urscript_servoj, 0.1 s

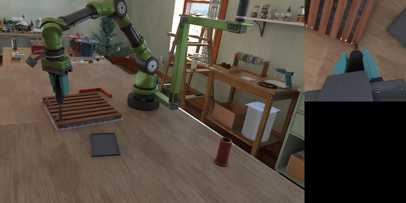R joints -8 34 18 77 -41 95 143, 434 146 163, -14 -10 -99, -58 81 0, 32. Camera 584 1042 476, -49 -80 -36, -87 48 11
servoj([-0.1404, 0.5970, 0.3176, 1.3503, -0.7174, 1.6625, 2.4960])
rq_move(169)

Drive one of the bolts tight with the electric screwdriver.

servoj([-0.1396, 0.5998, 0.3167, 1.3549, -0.7141, 1.6534, 2.4997])
rq_move(255)
